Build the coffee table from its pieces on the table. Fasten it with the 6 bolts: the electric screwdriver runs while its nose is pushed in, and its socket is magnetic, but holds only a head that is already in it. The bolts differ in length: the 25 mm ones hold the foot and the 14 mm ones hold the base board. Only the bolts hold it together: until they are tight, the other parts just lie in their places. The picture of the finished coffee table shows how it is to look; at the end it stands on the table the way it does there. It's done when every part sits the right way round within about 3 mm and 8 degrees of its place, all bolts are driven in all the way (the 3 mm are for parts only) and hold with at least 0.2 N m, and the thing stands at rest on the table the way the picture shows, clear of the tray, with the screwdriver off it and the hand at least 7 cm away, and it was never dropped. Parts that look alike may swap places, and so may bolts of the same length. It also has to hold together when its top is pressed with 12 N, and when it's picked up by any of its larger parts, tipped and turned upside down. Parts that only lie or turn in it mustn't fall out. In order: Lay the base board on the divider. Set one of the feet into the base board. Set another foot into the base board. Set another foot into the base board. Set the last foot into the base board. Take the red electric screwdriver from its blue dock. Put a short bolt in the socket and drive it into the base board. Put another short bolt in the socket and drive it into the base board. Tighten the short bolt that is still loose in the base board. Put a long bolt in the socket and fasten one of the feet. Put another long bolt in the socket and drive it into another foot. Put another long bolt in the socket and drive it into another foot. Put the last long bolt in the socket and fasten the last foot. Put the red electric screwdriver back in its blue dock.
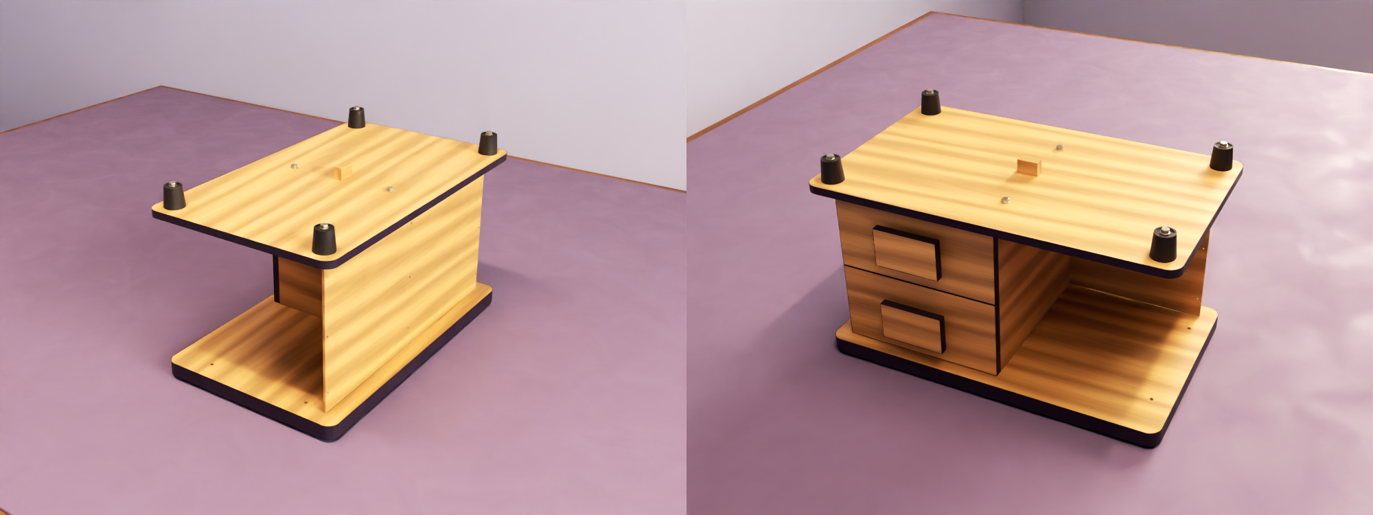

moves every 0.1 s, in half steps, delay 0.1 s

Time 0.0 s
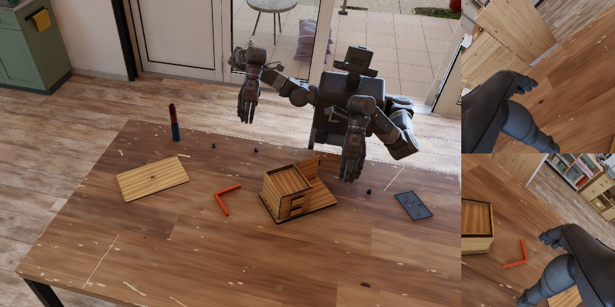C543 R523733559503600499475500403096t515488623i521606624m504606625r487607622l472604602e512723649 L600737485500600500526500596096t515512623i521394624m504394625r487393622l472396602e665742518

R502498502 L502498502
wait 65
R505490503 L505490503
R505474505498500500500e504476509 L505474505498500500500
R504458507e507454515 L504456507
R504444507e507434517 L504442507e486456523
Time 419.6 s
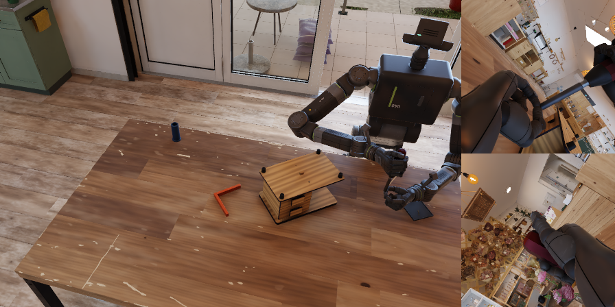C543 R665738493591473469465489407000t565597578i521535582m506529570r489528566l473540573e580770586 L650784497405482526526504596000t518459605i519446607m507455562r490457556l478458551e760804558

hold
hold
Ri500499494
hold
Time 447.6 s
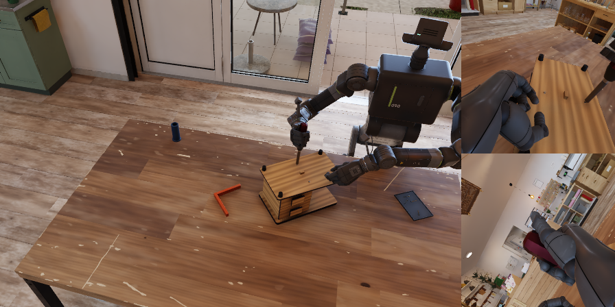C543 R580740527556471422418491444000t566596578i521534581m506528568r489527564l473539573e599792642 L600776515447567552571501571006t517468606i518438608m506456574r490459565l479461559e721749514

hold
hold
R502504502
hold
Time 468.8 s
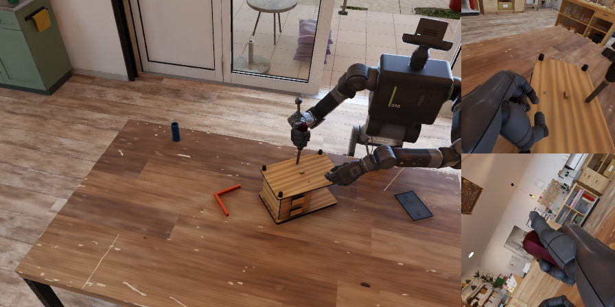C543 R580740528556470423418490444000t567596578i521534582m505528568r489527564l473539572e606799635 L600776515447567552571501571006t517468606i518438608m506456574r490459565l479461559e721749514

hold
hold
hold
hold
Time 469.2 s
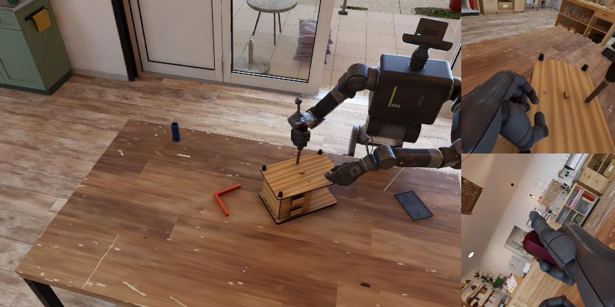C543 R580740528556470423418490444000t567596578i521534582m505528568r489527564l473539572e606799635 L600776515447567552571501571006t517468606i518438608m506456574r490459565l479461559e721749514

hold
hold
hold
hold
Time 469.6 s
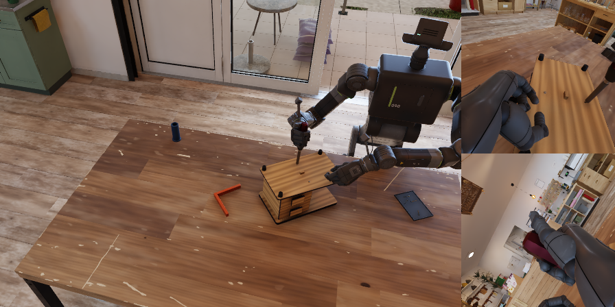C543 R580740528556470423418490444000t567596578i521534582m505528568r489527564l473539572e606799635 L600776515447567552571501571006t517468606i518438608m506456574r490459565l479461559e721749514

hold
R500508502
hold
R500506502
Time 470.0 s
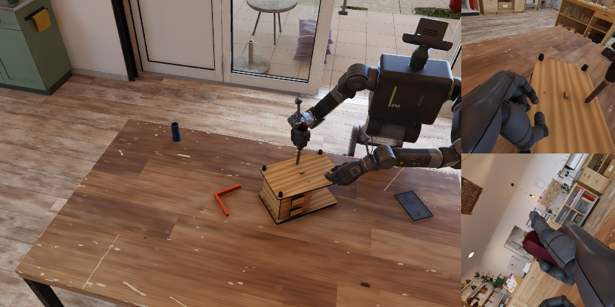C543 R580740528556470423418490444000t567596578i521534582m505528568r489527564l473539572e606799635 L600776515447567552571501571006t517468606i518438608m506456574r490459565l479461559e721749514

hold
hold
R500508502
hold
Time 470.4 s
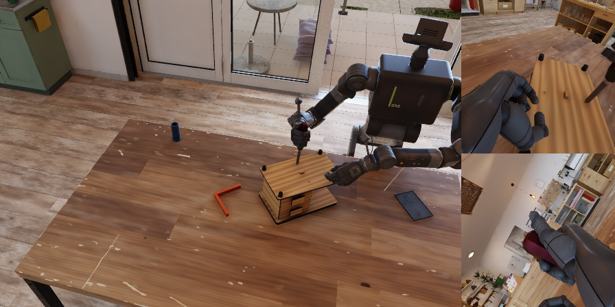C543 R580740528556470423418490444000t567596578i521534582m505528568r489527564l473539572e606799635 L600776515447567552571501571006t517468606i518438608m506456574r490459565l479461559e721749514

hold
R500506500
hold
hold
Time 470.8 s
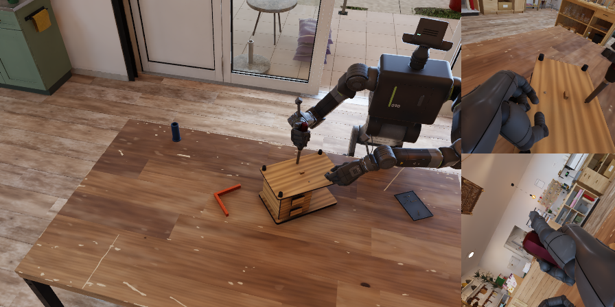C543 R580740528556470423418490444000t567596578i521534582m505528568r489527564l473539572e606799635 L600776515447567552571501571006t517468606i518438608m506456574r490459565l479461559e721749514

R500508502
hold
hold
R500506502
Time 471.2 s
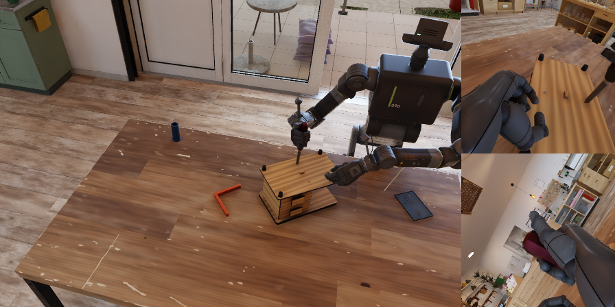C543 R580740528556470423418490444000t567595578i521534582m505528568r489527564l473539572e606799635 L600776515447567552571501571006t517468606i518438608m506456574r490459565l479461559e721749514

hold
hold
hold
hold
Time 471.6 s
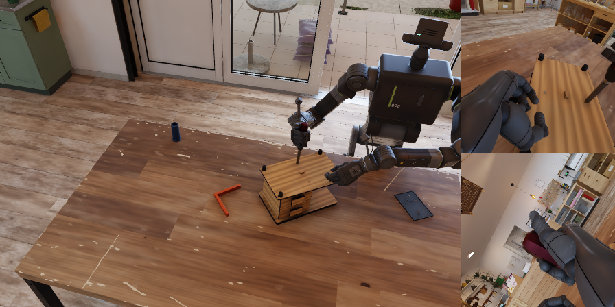C543 R580740528556470423418490444000t567595578i521534582m505528568r489527564l473539572e606799635 L600776515447567552571501571006t517468606i518438608m506456574r490459565l479461559e721749514

hold
R500508502
hold
hold
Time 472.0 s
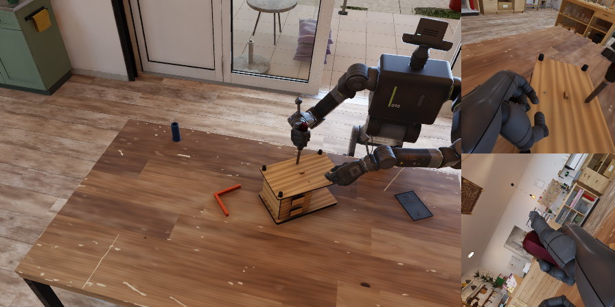C543 R580740528556470423418490444000t567595578i521534582m505528568r489527564l473539572e606799635 L600776515447567552571501571006t517468606i518438608m506456574r490459565l479461559e721749514

hold
hold
R500506502
hold
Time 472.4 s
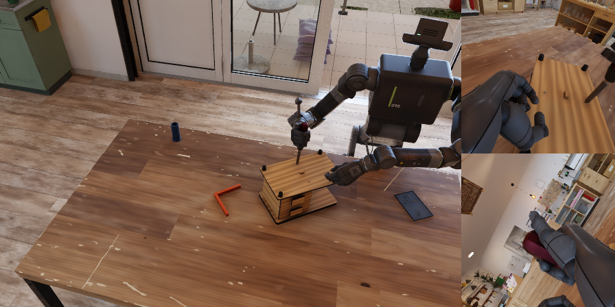C543 R580740528556470423418490444000t567595578i521534582m505528568r489527564l473539572e606799635 L600776515447567552571501571006t517468606i518438608m506456574r490459565l479461559e721749514

hold
hold
hold
hold
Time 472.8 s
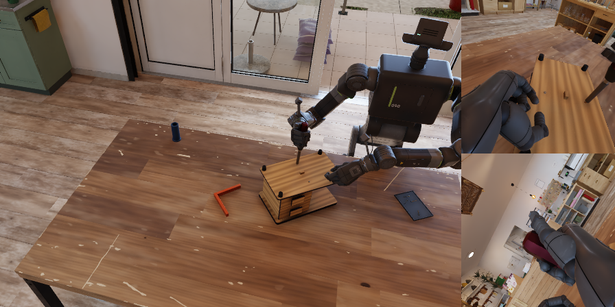C543 R580740528556470423418490444000t567595578i521534582m505528568r489527564l473539572e606799635 L600776515447567552571501571006t517468606i518438608m506456574r490459565l479461559e721749514

hold
hold
hold
hold
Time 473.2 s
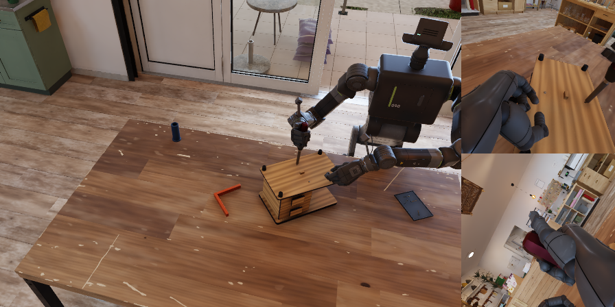C543 R580740528556470423418490444000t567595578i521534582m505528568r489527564l473539572e606799635 L600776515447567552571501571006t517468606i518438608m506456574r490459565l479461559e721749514

hold
hold
hold
hold
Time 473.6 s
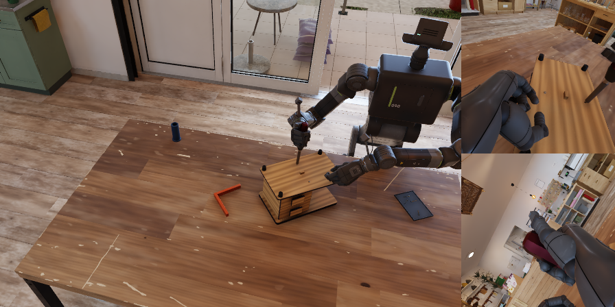C543 R580740528556470423418490444000t567595578i521534582m505528568r489527564l473539572e606799635 L600776515447567552571501571006t517468606i518438608m506456574r490459565l479461559e721749514

hold
hold
hold
hold
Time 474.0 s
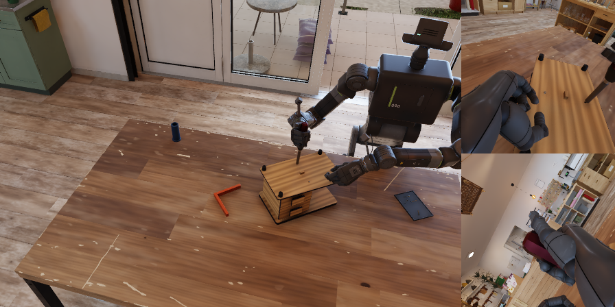C543 R580740528556470423418490444000t567595578i521534582m505528568r489527564l473539572e606799635 L600776515447567552571501571006t517468606i518438608m506456574r490459565l479461559e721749514

hold
hold
hold
hold
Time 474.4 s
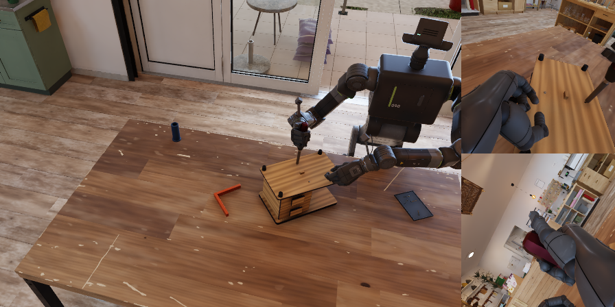C543 R580740528556470423418490444000t567595578i521534582m505528568r489527564l473539572e606799635 L600776515447567552571501571006t517468606i518438608m506456574r490459565l479461559e721749514

hold
hold
hold
hold
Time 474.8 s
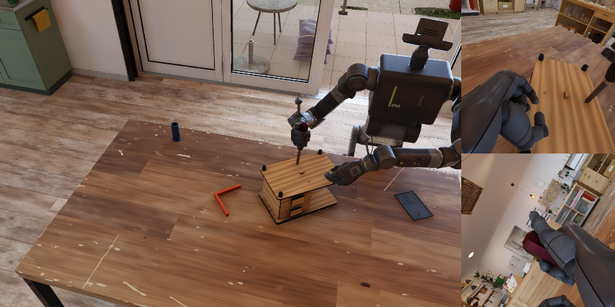C543 R580740528556470423418490444000t567595578i521534582m505528568r489527564l473539572e606799635 L600776515447567552571501571006t517468606i518438608m506456574r490459565l479461559e721749514

hold
hold
hold
hold
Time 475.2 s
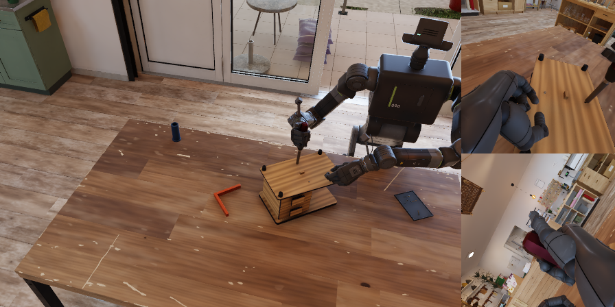C543 R580740528556470423418490444000t567595578i521534582m505528568r489527564l473539572e606799635 L600776515447567552571501571006t517468606i518438608m506456574r490459565l479461559e721749514

hold
hold
hold
hold
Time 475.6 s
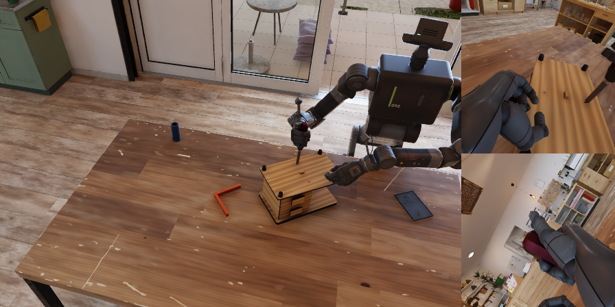C543 R580740528556470423418490444000t567595578i521534582m505528568r489527564l473539572e606799635 L600776515447567552571501571006t517468606i518438608m506456574r490459565l479461559e721749514

hold
hold
hold
R500508502
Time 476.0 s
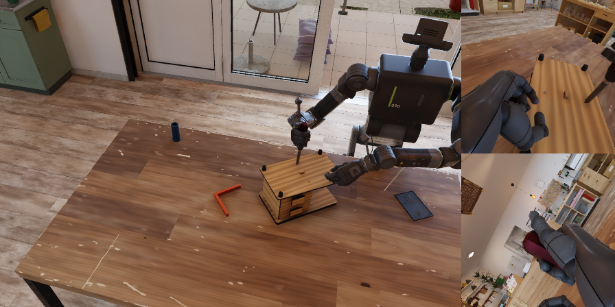C543 R580740528556470423418490444000t567595578i521534582m505528568r489527564l473539572e606799635 L600776515447567552571501571006t517468606i518438608m506456574r490459565l479461559e721749514

hold
hold
R503506504
hold
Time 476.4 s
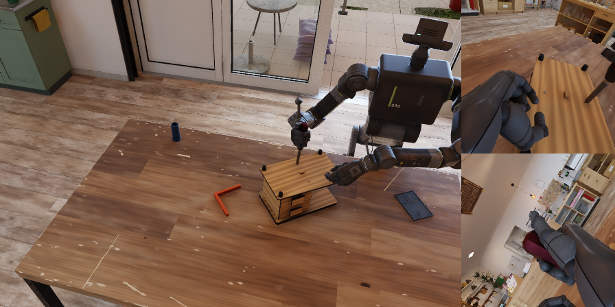C543 R581740528556470423418490444000t567595578i521534582m505528568r489527564l473539572e606799635 L600776515447567552571501571006t517468606i518438608m506456574r490459565l479461559e721749514

R501508504
hold
hold
hold
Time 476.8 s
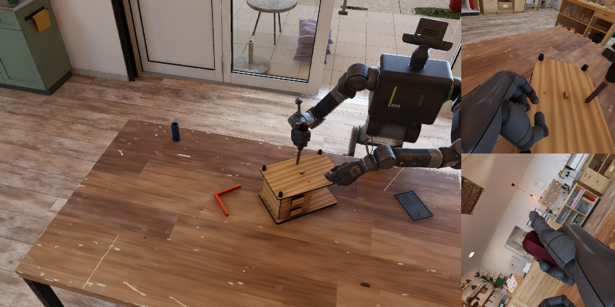C543 R581740528557470423418489444000t567595578i521534582m505528568r489527564l473539572e607799635 L600776515447567552571501571006t517468606i518438608m506456574r490459565l479461559e721749514

R498508502
hold
R498506502
R498506502
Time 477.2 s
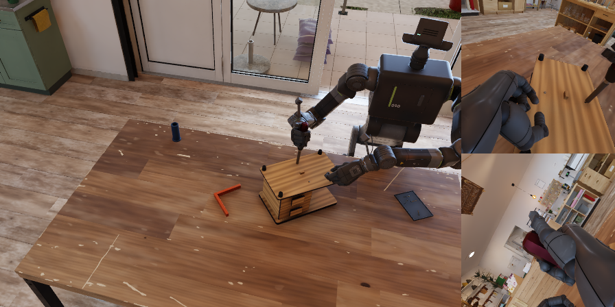C543 R581740528557470423418489444000t567595578i521534582m505528568r489527564l473539572e607799635 L600776515447567552571501571006t517468606i518438608m506456574r490459565l479461559e721749514

R498508500
hold
R500508500
hold
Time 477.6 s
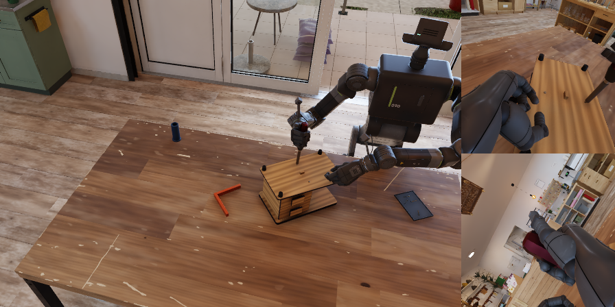C543 R580740528556470423418490444000t567595578i521534582m505528568r489527564l473539572e606799635 L600776515447567552571501571006t517468606i518438608m506456574r490459565l479461559e721749514

R502506500
hold
R502508502
hold
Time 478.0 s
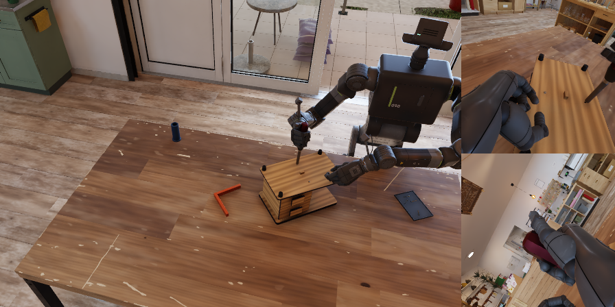C543 R581740527556470423418490444000t567595578i521534582m505528568r489527564l473539572e606799635 L600776515447567552571501571006t517468606i518438608m506456574r490459565l479461559e721749514

R502506502
R502506502
R503508504
hold
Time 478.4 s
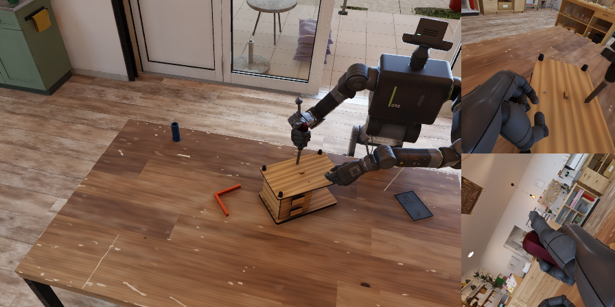C543 R581740528557470423418489444000t567595578i521534582m505528568r489527564l473539572e606799635 L600776515447567552571501571006t517468606i518438608m506456574r490459565l479461559e721749514

R501506504
hold
R501508504
R499508504
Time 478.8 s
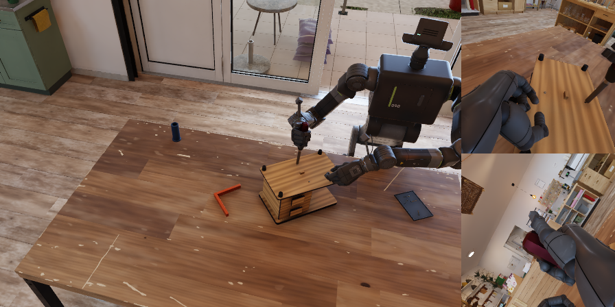C543 R581740528557470423418489444000t567595578i521534581m505528568r489527564l473539572e607799635 L600776515447567552571501571006t517468606i518438608m506456574r490459565l479461559e721749514

hold
R498508502
hold
hold
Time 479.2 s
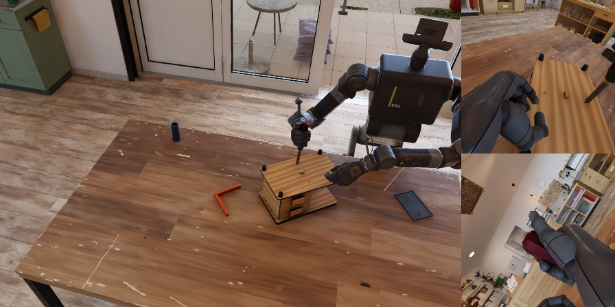C543 R581740528557470423418489444000t567595578i521534581m505528568r489527564l473539572e607799635 L600776515447567552571501571006t517468606i518438608m506456574r490459565l479461559e721749514

R500508500
hold
hold
hold
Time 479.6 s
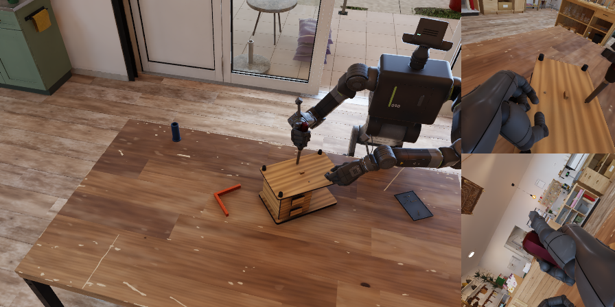C543 R581740528557470423418489444000t567595578i521534581m505528568r489527564l473539572e606799635 L600776515447567552571501571006t517468606i518438608m506456574r490459565l479461559e721749514

hold
hold
hold
hold
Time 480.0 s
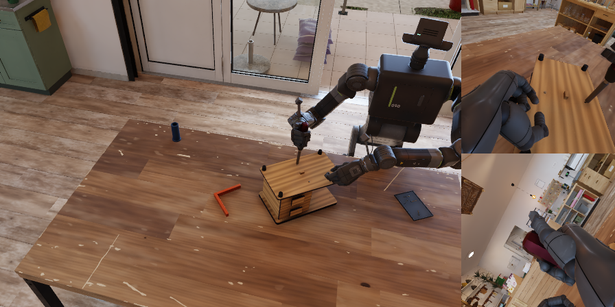C543 R581740528557470423418489444000t567595578i521534581m505528568r489527564l473539572e606799635 L600776515447567552571501571006t517468606i518438608m506456574r490459565l479461559e721749514

hold
hold
hold
hold
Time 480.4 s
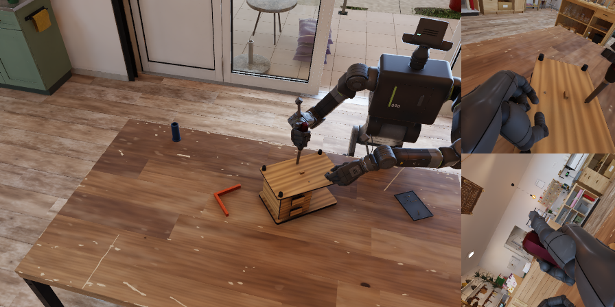C543 R581740528557470423418489444000t567595578i521534581m505528568r489527564l473539572e606799635 L600776515447567552571501571006t517468606i518438608m506456574r490459565l479461559e721749514

hold
hold
hold
hold
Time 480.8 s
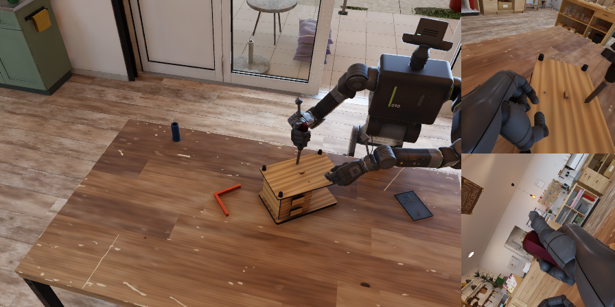C543 R581740528557470423418489444000t567595578i521534581m505528568r489527564l473539572e606799635 L600776515447567552571501571006t517468606i518438608m506456574r490459565l479461559e721749514

hold
hold
hold
hold
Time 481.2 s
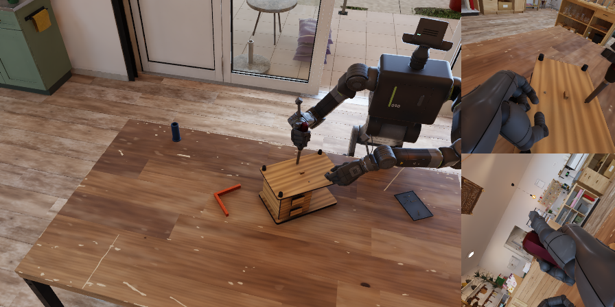C543 R581740528557470423418489444000t567595578i521534581m505528568r489527564l473539572e606799635 L600776515447567552571501571006t517468606i518438608m506456574r490459565l479461559e721749514

hold
hold
hold
hold
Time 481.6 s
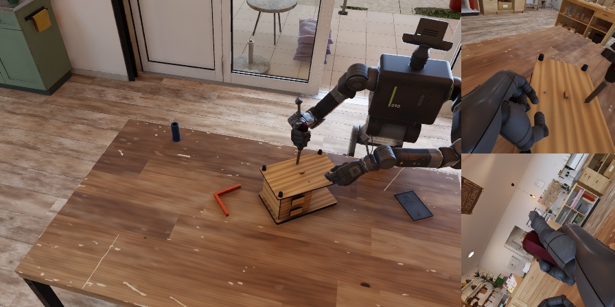C543 R581740528557470423418489444000t567595578i521534581m505528568r489527564l473539572e606799635 L600776515447567552571501571006t517468606i518438608m506456574r490459565l479461559e721749514

hold
hold
hold
hold
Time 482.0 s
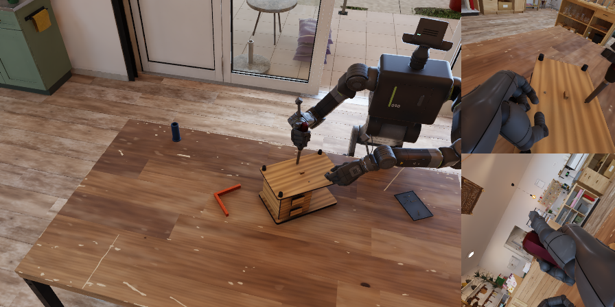C543 R581740528557470423418489444000t567595578i521534581m505528568r489527564l473539572e606799635 L600776515447567552571501571006t517468606i518438608m506456574r490459565l479461559e721749514

hold
hold
hold
hold
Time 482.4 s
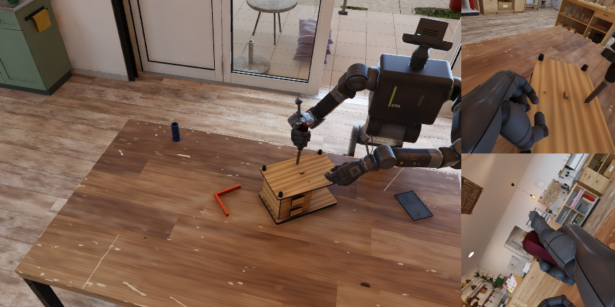C543 R581740528557470423418489444000t567595578i521534581m505528568r489527564l473539572e606799635 L600776515447567552571501571006t517468606i518438608m506456574r490459565l479461559e721749514

hold
R501506504
hold
hold
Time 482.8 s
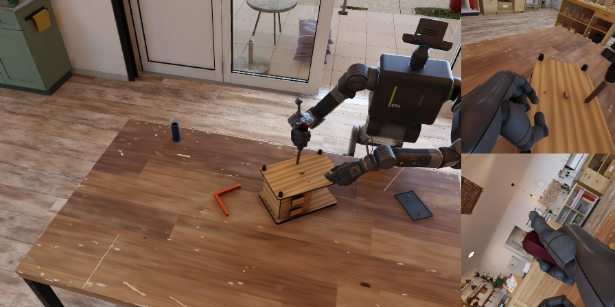C543 R581740528557470423418489444000t567595578i521534581m505528568r489527564l473539572e607799635 L600776515447567552571501571006t517468606i518438608m506456574r490459565l479461559e721749514

hold
R501508504
hold
R501508504
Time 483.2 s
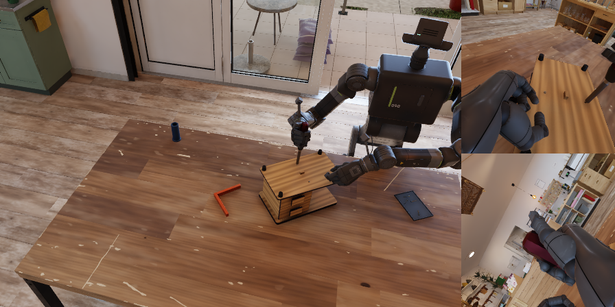C543 R581740528557470423418489444000t568595578i521534581m505528568r489527564l473539572e607799635 L600776515447567552571501571006t517468606i518438608m506456574r490459565l479461559e721749514

hold
R499508504
R497508505
hold
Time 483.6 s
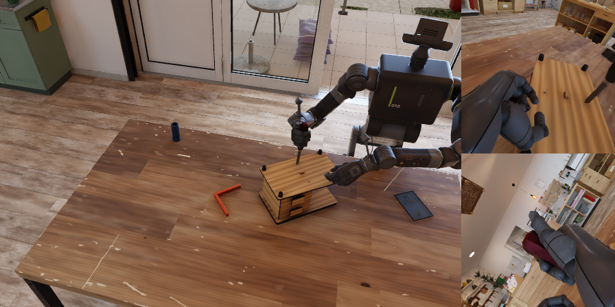C543 R581740528557470423418489444000t568595578i521534581m505528568r489527564l473539572e607799635 L600776515447567552571501571006t517468606i518438608m506456574r490459565l479461559e721749514

R496508503
hold
R498508500
hold
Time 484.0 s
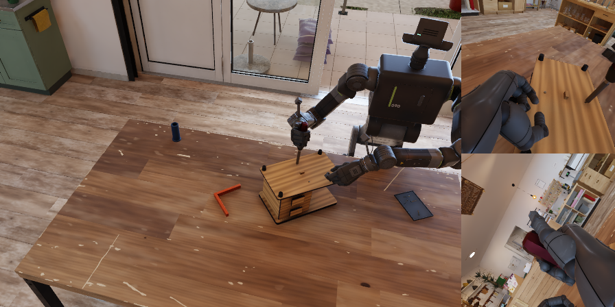C543 R580740528557469423418489444000t568595578i521534581m505528568r489527564l473539572e607799635 L600776515447567552571501571006t517468606i518438608m506456574r490459565l479461559e721749514

hold
R500506500
hold
R502508500
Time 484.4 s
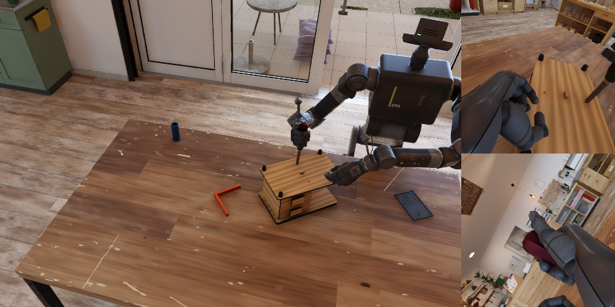C543 R580740528556470423418490444000t567595578i521534581m505528568r489527564l473539572e606799635 L600776515447567552571501571006t517468606i518438608m506456574r490459565l479461559e721749514

hold
R502508502l500500497
R502506502
R505506503
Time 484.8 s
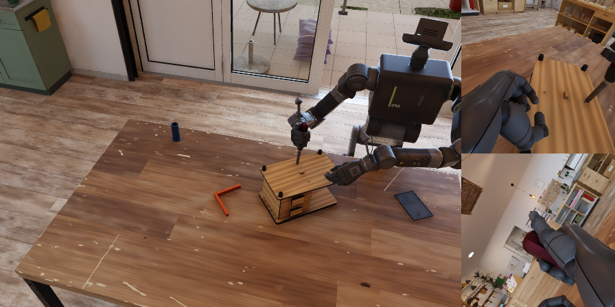C543 R581740528556470423418490444000t568595578i521534581m505528568r489527564l473539572e606799635 L600776515447567552571501571006t517468606i518438608m506456574r490459565l479461559e721749514

hold
R503508504
R501508504
R501508506
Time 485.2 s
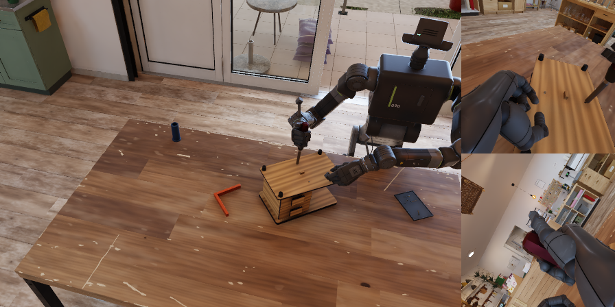C543 R581740528557470423418489444000t568595578i521534581m505528568r489527564l473539572e607799635 L600776515447567552571501571006t517468606i518438608m506456574r490459565l479461559e721749514

hold
R499508504
hold
hold
